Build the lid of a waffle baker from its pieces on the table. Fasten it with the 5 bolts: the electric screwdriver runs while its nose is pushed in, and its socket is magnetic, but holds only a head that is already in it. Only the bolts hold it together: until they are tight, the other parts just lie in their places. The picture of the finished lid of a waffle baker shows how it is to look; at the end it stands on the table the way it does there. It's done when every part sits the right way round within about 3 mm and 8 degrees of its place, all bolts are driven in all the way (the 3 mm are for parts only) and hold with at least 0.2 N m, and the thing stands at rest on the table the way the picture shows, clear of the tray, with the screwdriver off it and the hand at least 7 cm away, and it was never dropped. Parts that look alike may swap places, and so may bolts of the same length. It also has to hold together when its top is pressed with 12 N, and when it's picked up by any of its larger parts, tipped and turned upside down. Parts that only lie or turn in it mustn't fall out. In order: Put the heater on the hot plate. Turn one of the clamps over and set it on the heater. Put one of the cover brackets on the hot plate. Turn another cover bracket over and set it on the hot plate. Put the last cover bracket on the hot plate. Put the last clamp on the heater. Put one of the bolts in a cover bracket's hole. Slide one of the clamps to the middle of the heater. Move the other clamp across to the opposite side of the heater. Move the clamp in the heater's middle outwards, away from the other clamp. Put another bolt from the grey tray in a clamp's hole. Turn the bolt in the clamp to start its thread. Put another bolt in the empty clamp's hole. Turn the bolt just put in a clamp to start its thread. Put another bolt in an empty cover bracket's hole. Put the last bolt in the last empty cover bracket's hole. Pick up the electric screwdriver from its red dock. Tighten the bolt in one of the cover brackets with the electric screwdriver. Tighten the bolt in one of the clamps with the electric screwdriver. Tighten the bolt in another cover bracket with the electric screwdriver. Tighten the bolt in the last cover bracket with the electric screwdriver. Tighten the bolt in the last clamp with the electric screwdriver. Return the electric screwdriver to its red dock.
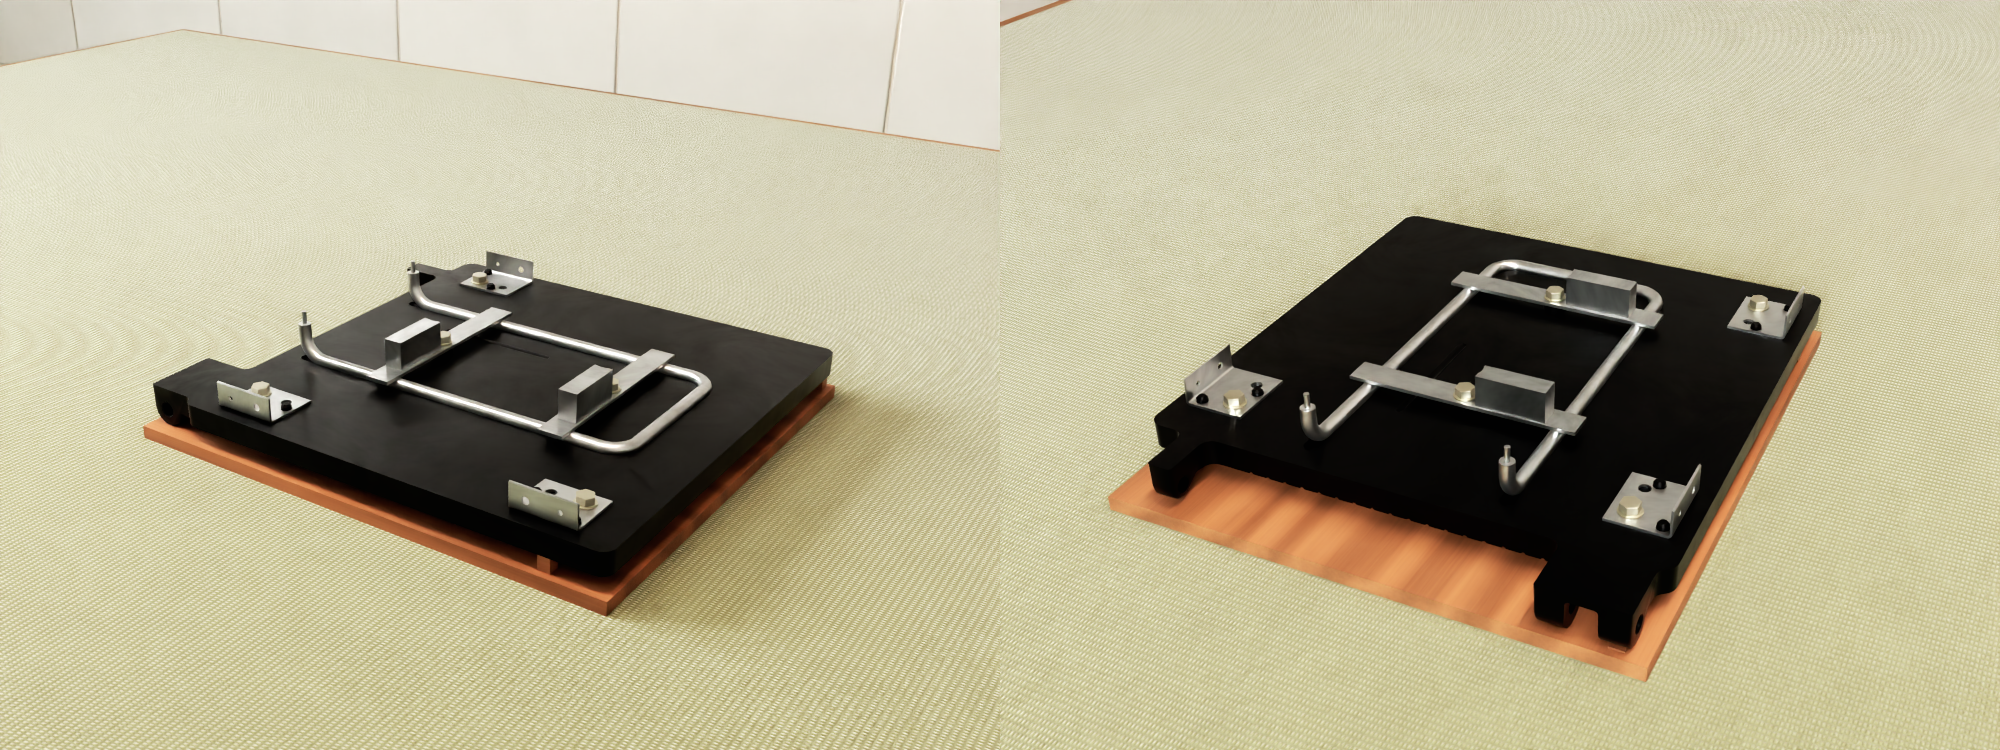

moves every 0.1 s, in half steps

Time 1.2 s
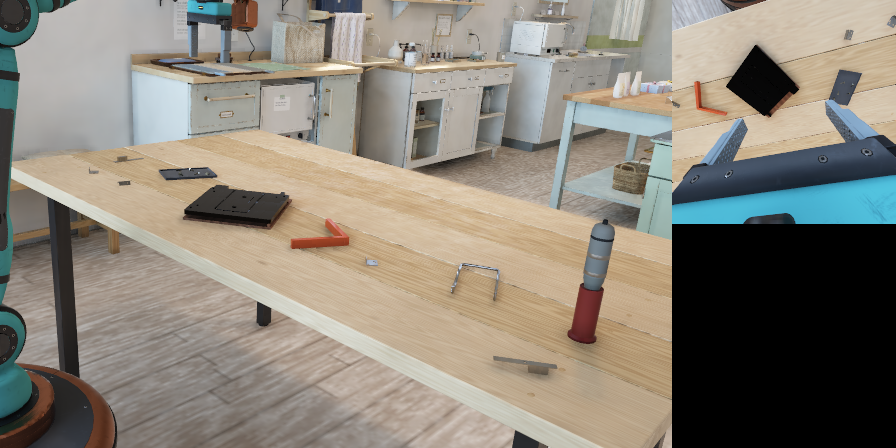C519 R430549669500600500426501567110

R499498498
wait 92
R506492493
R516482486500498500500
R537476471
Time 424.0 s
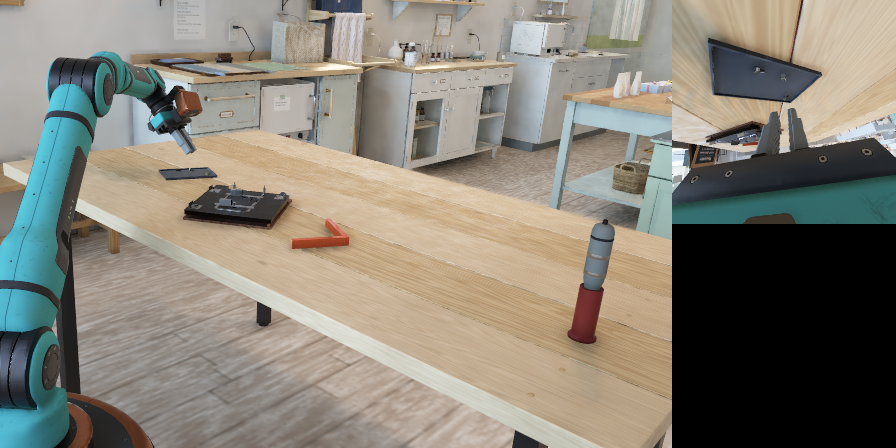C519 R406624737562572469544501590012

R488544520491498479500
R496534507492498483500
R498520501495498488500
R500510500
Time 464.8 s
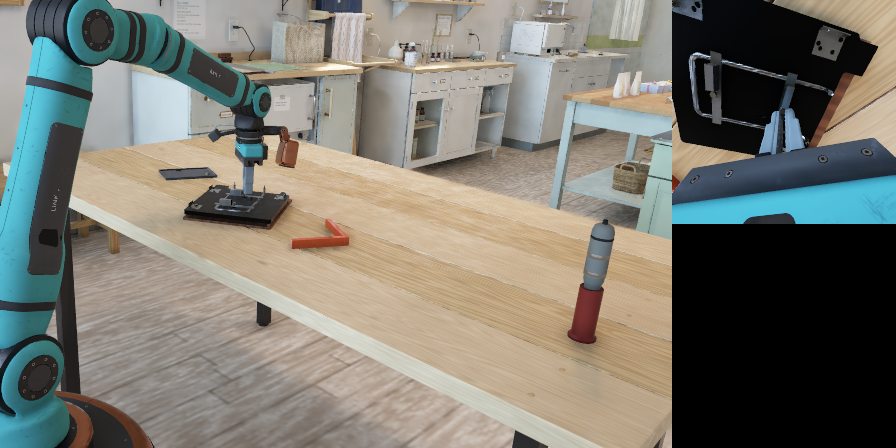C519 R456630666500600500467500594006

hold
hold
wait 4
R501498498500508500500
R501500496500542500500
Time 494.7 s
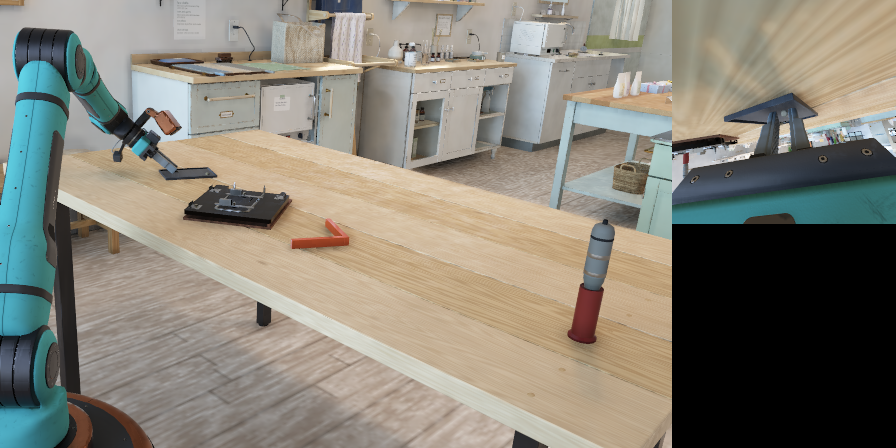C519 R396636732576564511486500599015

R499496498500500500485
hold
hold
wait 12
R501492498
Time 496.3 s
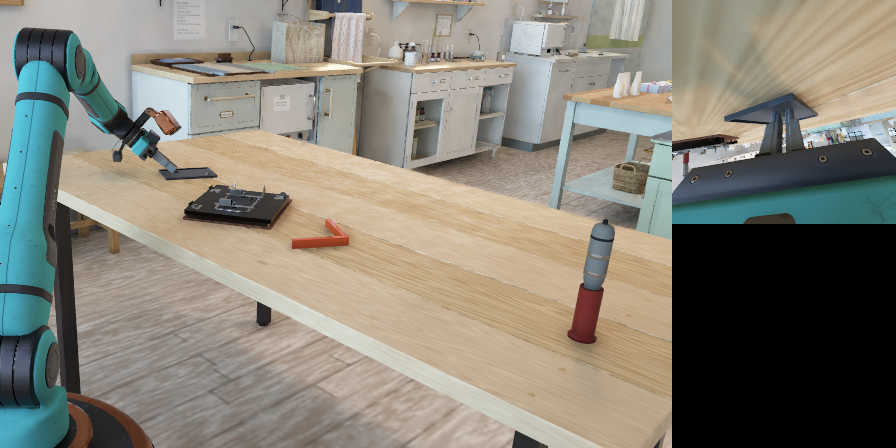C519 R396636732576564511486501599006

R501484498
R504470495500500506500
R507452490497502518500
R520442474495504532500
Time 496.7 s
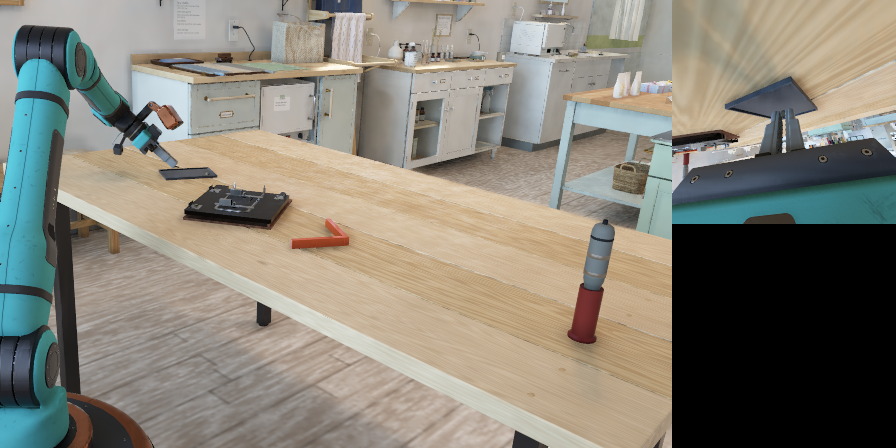C519 R396631731572568510486501599006

R536442454493506546500
R551452431495510553500
R561464417494512557500
R565478410495514555500
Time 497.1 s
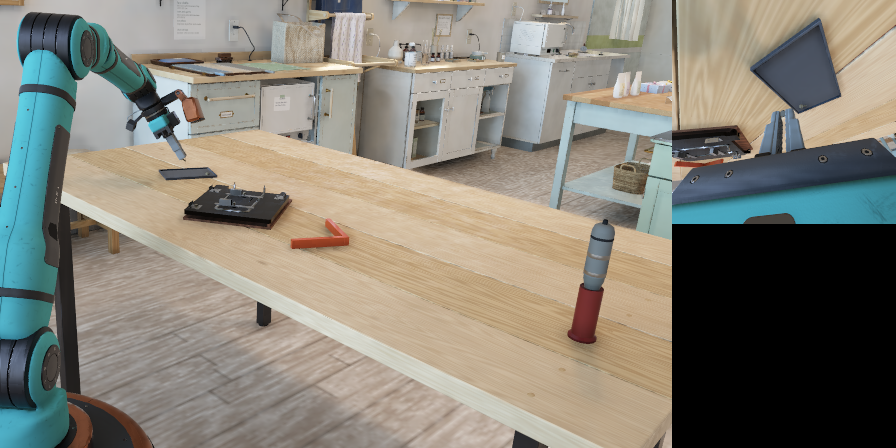C519 R405623719548588504492500600006

R565486410495514555500
R567490411497514553500
R569488411499514554500
R569488409499514554500
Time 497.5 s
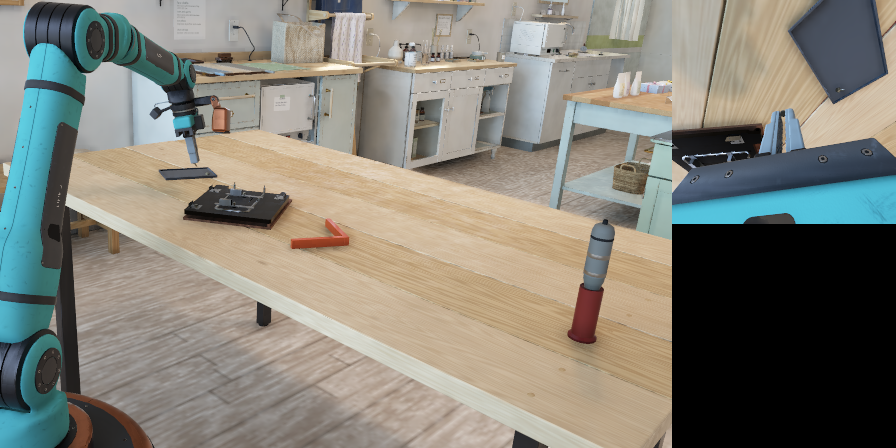C519 R417622704517599500500500600006

R567486409500514552500
R565488408502514552500
R562488412502514551500
R561494417503512549500
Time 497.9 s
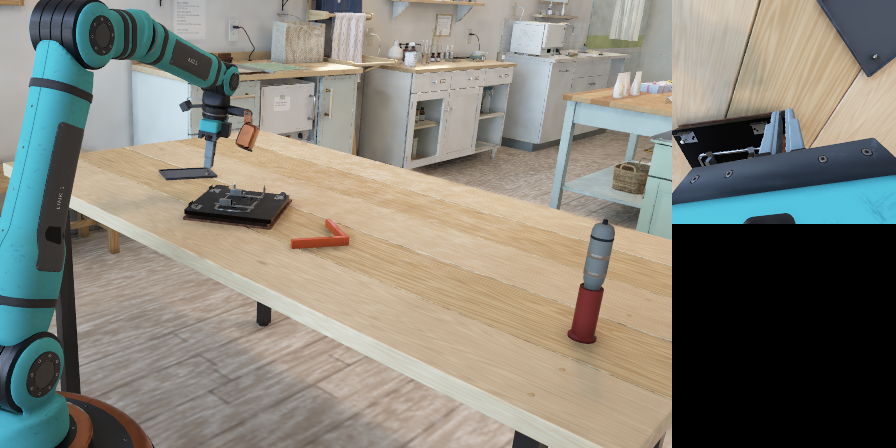C519 R428621688485599501509500600006

R554502426504510545500
R544512440503510540500
R531522455503508534500
R520528472503504526500
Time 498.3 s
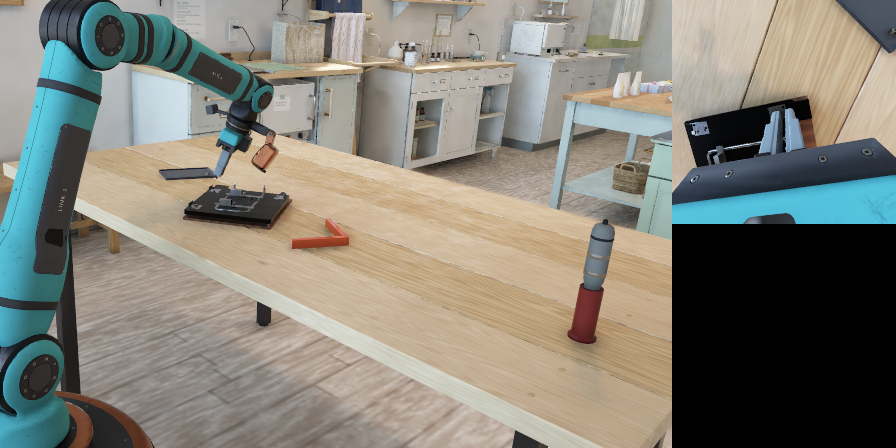C519 R436623679462592505514500599006

R513528483502502515500
R505520491502500509500
R502510494
hold
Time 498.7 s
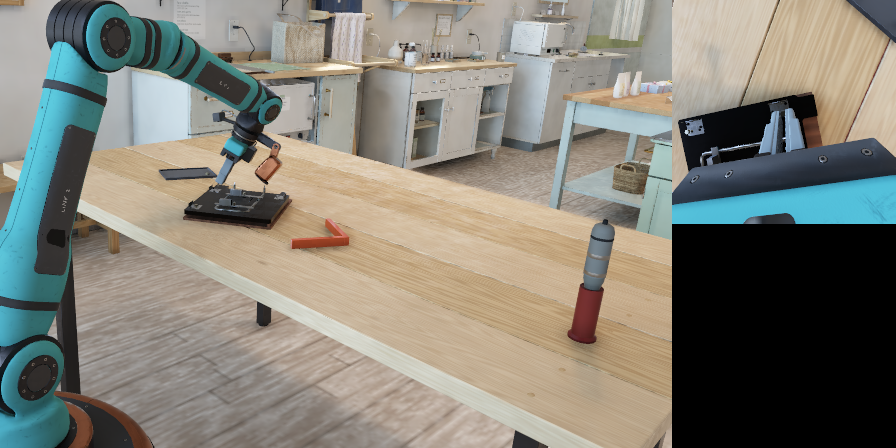C519 R437627677457590506514500599006

hold
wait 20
R501500498
R498502499
R498504499
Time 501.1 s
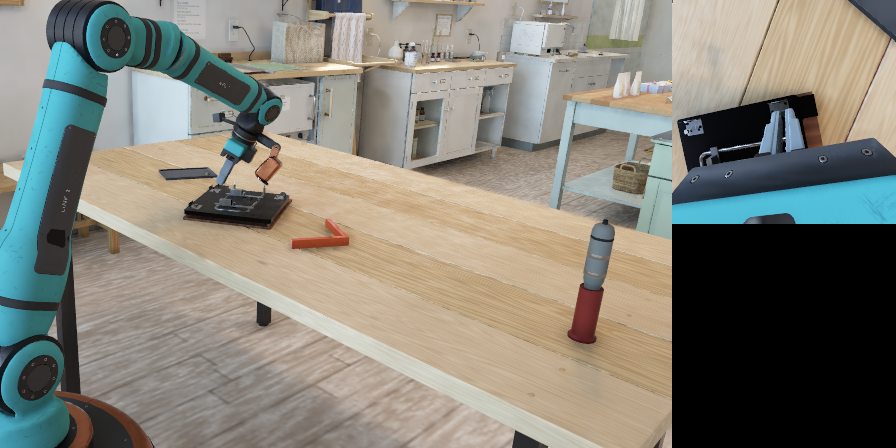C519 R437628677457590506514500599006

R498504499
R499504498
R499504498
hold
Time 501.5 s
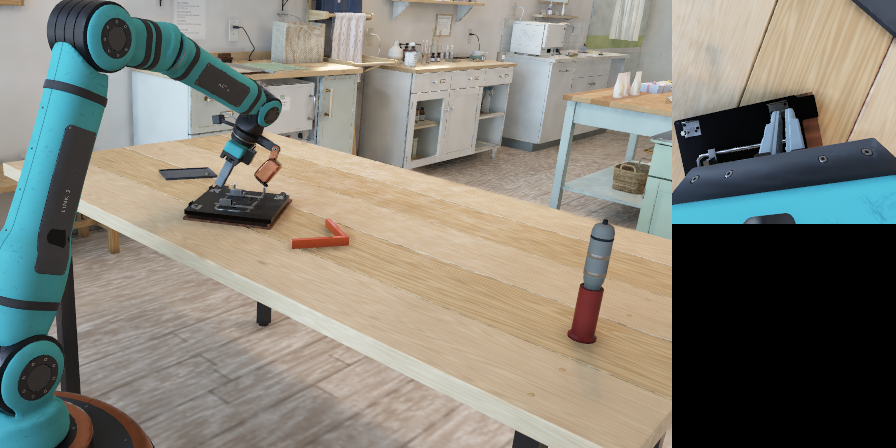C519 R436629677457590506514500599006

R501502498
R501502498
R501502498
R501502498
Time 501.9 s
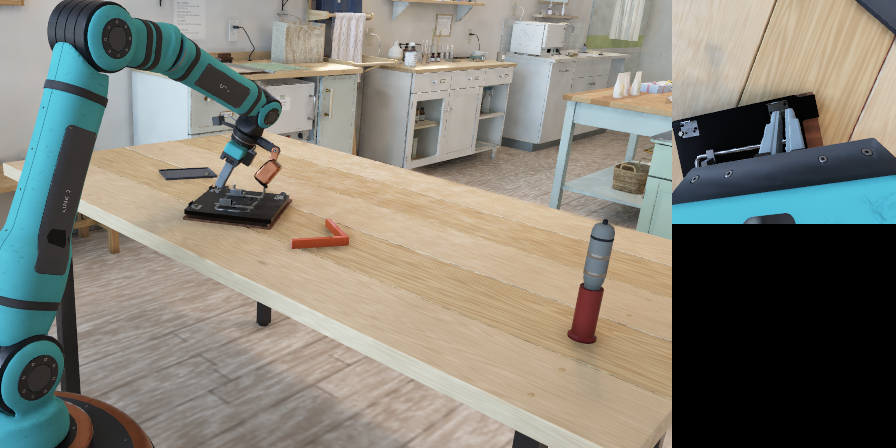C519 R436630677457590506514500599006

hold
R501502498
hold
R501502498
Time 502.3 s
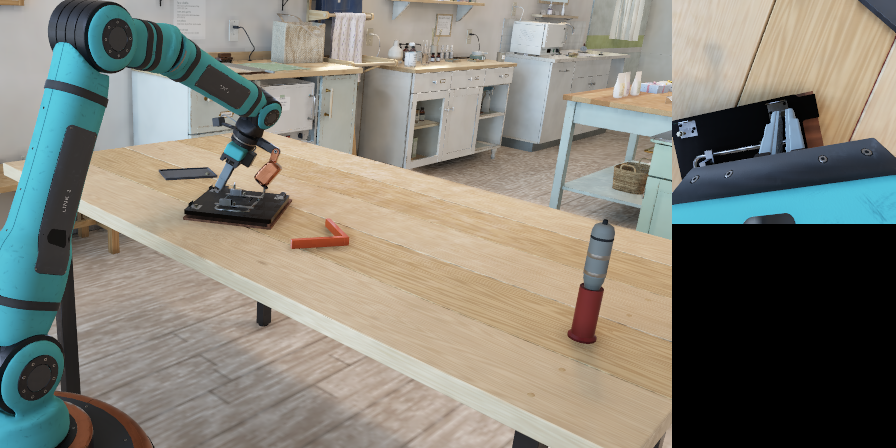C519 R436630677457590506514500599006

R499502498
R499502498
R499502498
hold
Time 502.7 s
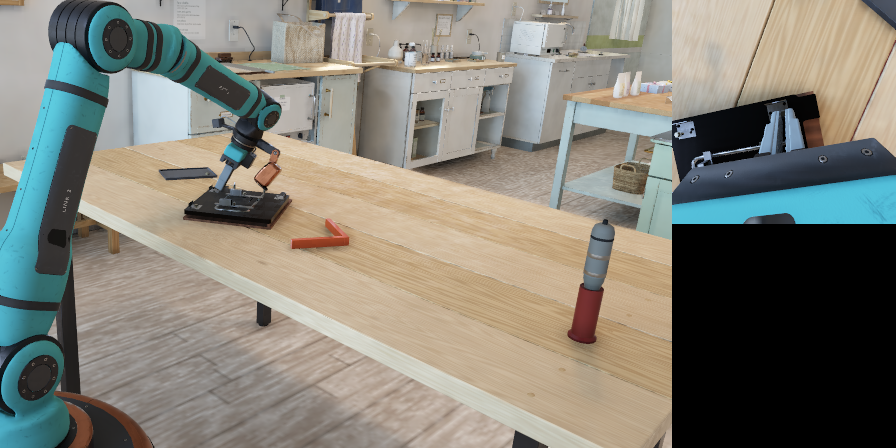C519 R436631677457590506514500599006

R501500498
hold
hold
hold
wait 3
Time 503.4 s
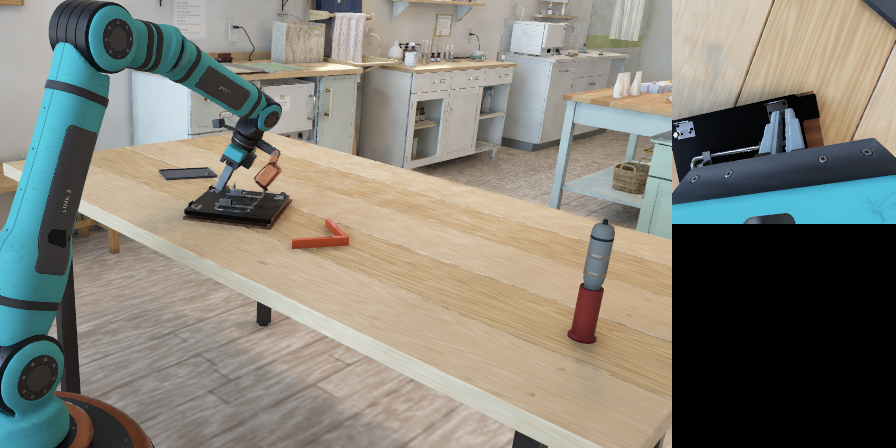C519 R436631677457590506514500599006

hold
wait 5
R501498498500500500515
R501498498500500500507
hold
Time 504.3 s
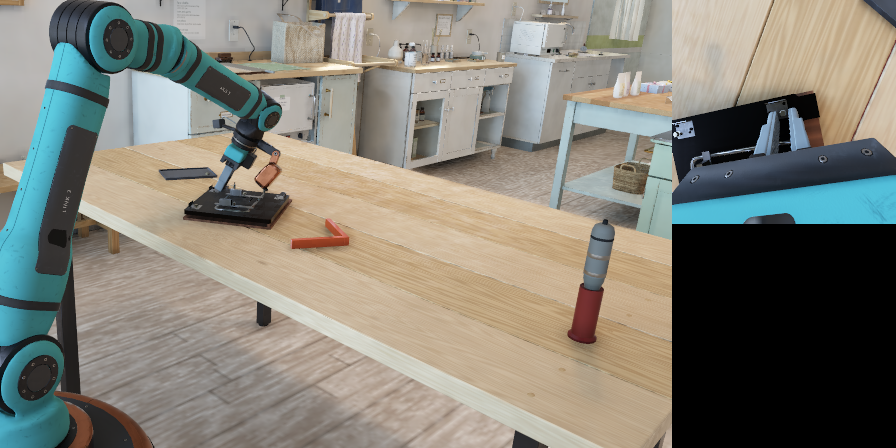C519 R437631677457590506514500599013

R499496498
hold
hold
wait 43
R501490498
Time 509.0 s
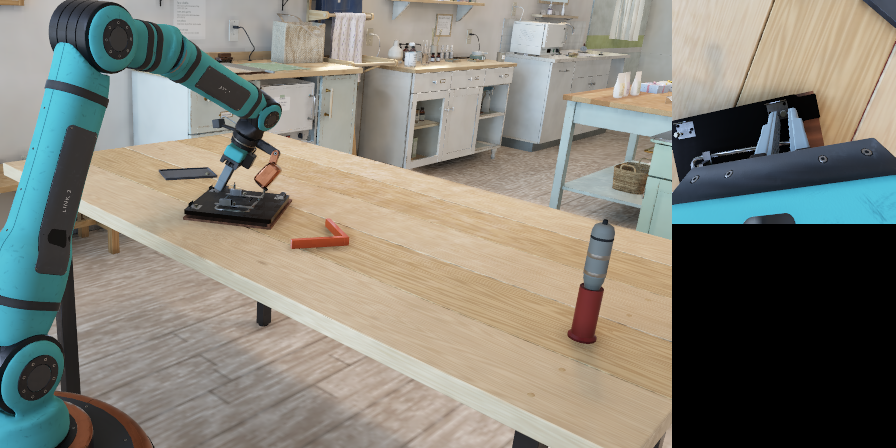C519 R436631677457590506514500599013

R501482498
R498470508500494494500
R492464523499486483500
R484468549498468477500
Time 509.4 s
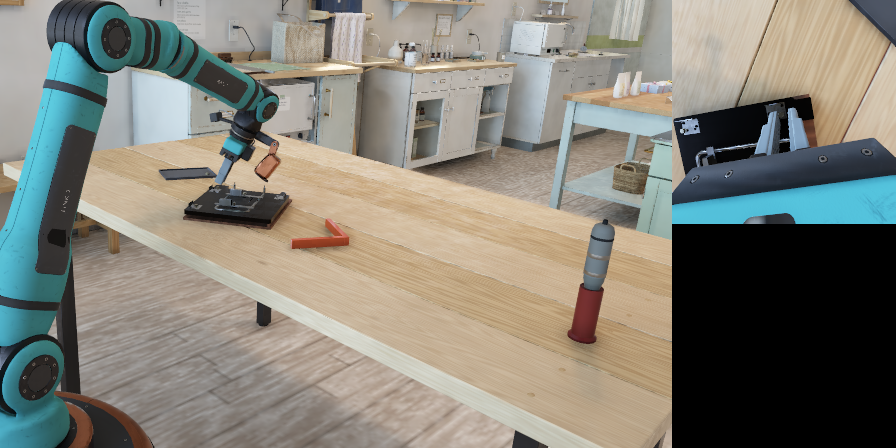C519 R436627680462592503509500600013

R476480578501452473500
R470492600503438476500
R466498611505432476500
R466500613506430479500
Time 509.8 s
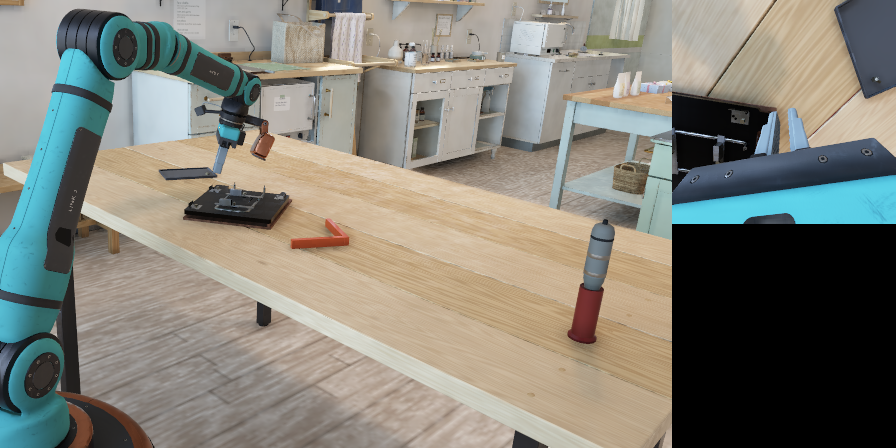C519 R431625697477597493473500596013

R466500613508432479503
R466498611512432480500
R467498609514432481496
R469498603515434483500
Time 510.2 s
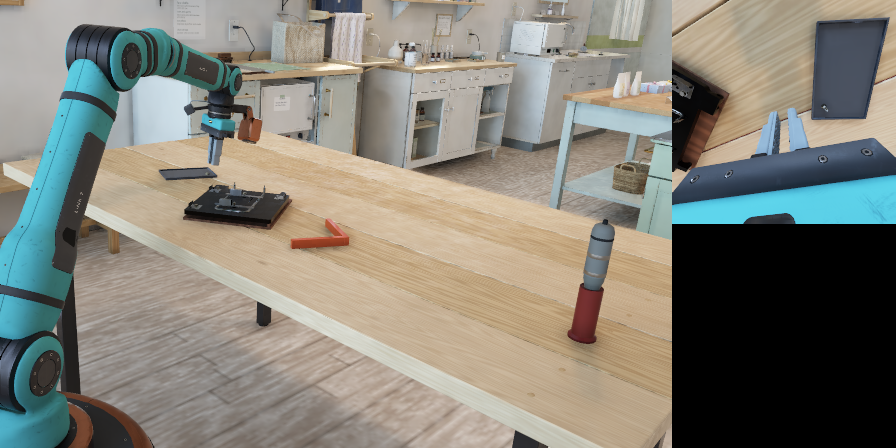C519 R425626717492599493435501576012

R472502598515436485500
R477512583513446489500
R482522564512458493500
R489528538509472496500
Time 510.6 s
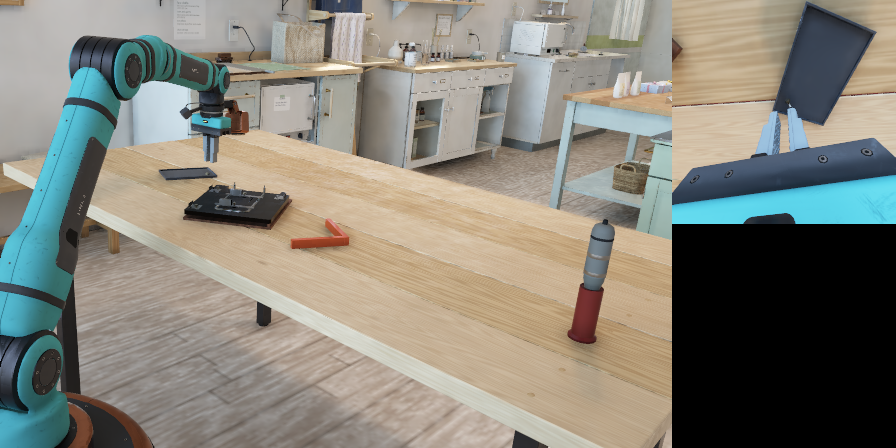C519 R421628732500600498415501552012

R495528519504484499500
R498518506
R500508500
hold
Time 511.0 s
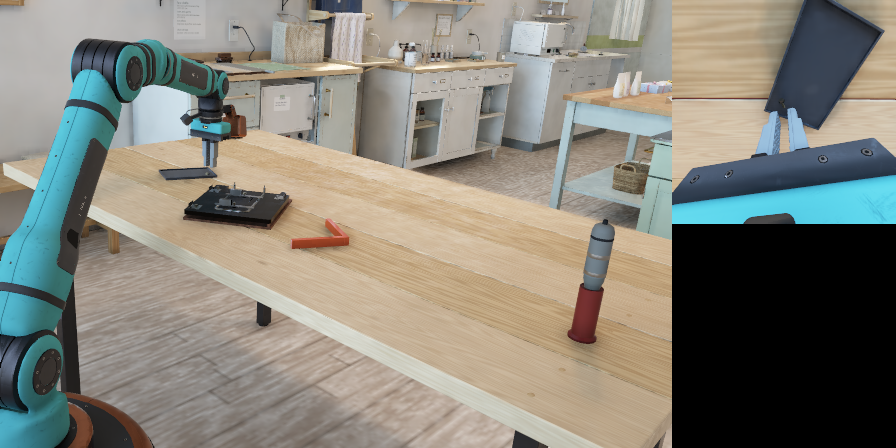C519 R421632734501600499412501548012

hold
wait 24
R499500498
R494510490
R492522485502500501500
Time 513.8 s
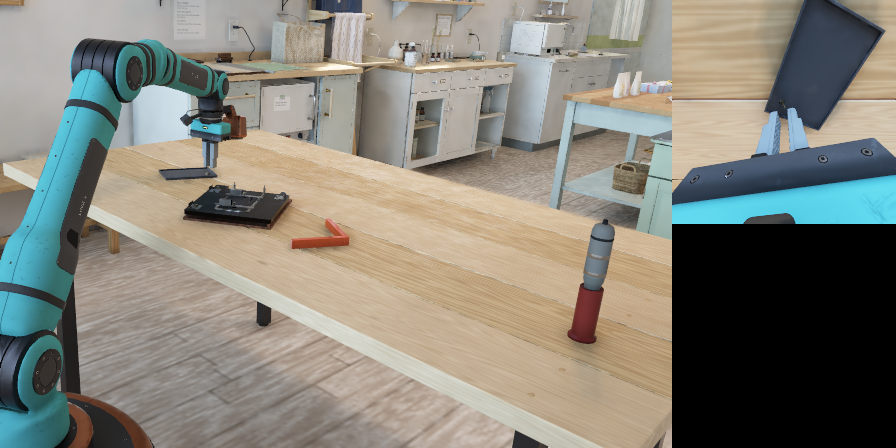C519 R420633733500600500412501548012

R492526485
R494524490
R499514496
hold
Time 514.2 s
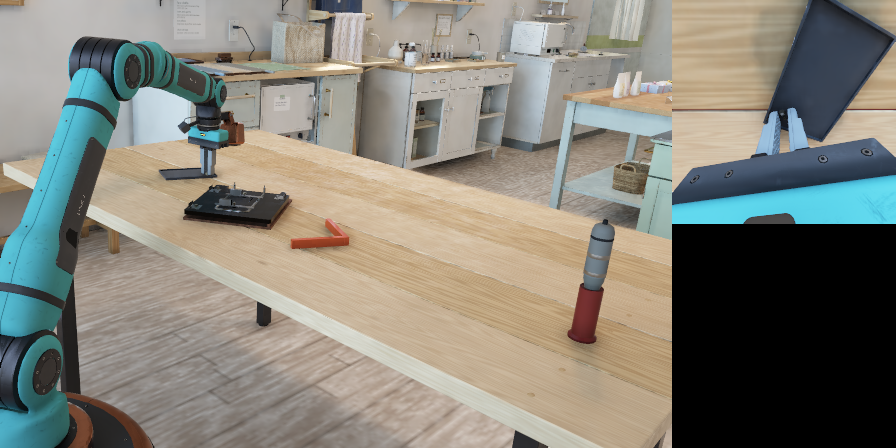C519 R419638732500600500412500548012

R501498498
R499496498500500500488
hold
hold
